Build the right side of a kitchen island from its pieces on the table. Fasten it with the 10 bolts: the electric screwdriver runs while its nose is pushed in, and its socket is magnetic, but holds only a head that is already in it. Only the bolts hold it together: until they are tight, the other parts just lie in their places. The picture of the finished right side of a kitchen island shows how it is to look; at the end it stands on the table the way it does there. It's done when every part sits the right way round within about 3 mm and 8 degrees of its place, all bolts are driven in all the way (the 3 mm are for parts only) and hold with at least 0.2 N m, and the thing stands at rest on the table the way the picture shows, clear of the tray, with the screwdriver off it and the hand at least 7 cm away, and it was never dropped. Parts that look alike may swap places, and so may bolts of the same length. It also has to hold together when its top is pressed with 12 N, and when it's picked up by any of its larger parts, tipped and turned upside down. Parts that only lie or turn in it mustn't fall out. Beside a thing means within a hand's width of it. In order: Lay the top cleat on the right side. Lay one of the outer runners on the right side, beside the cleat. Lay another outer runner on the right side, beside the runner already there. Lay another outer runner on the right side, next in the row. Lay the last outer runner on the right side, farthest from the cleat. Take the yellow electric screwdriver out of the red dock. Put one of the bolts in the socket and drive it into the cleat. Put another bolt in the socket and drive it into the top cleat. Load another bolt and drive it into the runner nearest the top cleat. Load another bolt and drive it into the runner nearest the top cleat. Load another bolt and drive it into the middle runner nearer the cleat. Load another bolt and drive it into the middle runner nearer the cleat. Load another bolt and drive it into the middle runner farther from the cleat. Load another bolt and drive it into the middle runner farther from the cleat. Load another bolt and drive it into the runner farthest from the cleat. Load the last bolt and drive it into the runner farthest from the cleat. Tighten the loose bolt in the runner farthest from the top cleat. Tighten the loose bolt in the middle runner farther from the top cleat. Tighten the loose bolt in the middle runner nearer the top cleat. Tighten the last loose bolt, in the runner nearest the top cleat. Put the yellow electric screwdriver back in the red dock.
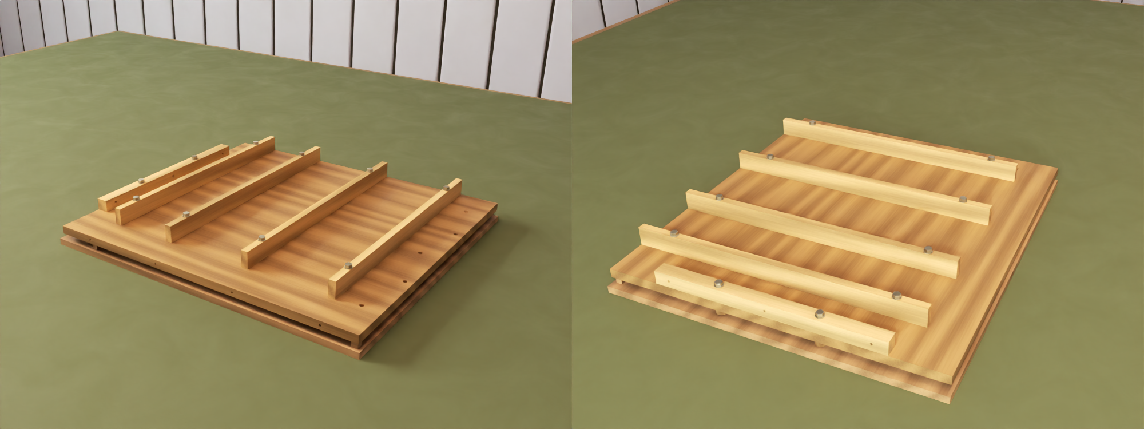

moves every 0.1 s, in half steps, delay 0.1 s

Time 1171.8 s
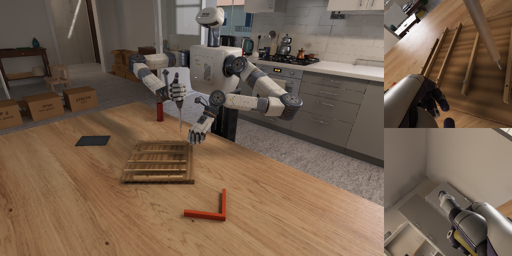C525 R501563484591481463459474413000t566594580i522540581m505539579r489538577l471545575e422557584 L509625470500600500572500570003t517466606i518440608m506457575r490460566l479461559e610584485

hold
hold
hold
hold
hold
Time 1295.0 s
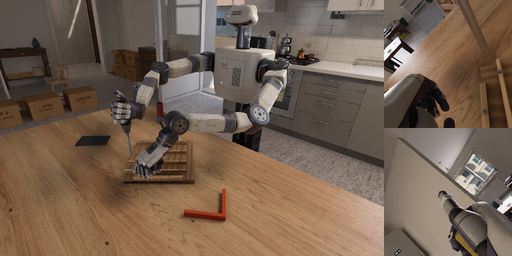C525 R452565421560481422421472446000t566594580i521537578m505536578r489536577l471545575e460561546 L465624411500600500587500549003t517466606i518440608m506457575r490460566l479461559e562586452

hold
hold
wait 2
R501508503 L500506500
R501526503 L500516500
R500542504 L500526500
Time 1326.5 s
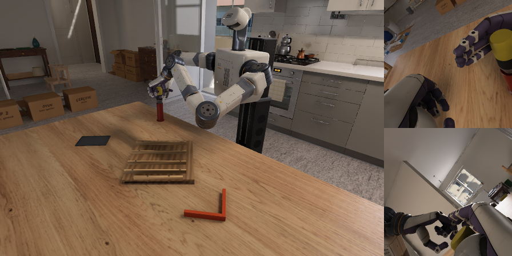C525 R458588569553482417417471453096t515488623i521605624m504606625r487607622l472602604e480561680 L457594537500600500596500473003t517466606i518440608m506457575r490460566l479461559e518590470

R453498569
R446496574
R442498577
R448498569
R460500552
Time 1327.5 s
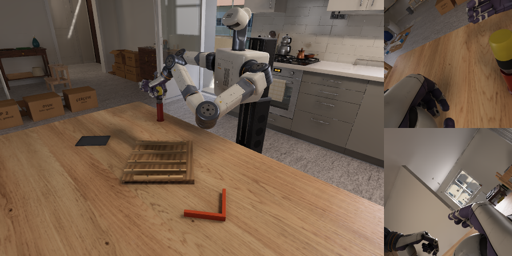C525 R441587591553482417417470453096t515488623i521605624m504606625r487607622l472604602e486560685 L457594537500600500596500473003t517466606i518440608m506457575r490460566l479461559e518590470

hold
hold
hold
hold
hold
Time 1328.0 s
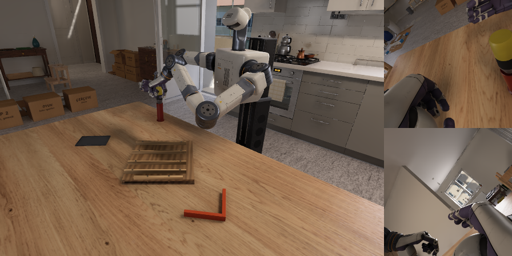C525 R441587591553482417417470454096t515488623i521605624m504606625r487607622l472604602e486560685 L457594537500600500596500473003t517466606i518440608m506457575r490460566l479461559e518590470

hold
hold
hold
hold
hold
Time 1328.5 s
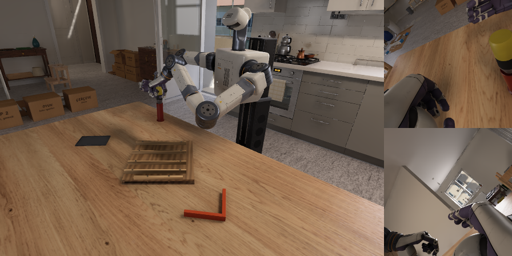C525 R441587591553482417417470454096t515488623i521605624m504606625r487607622l472604602e486560685 L457594537500600500596500473003t517466606i518440608m506457575r490460566l479461559e518590470

done
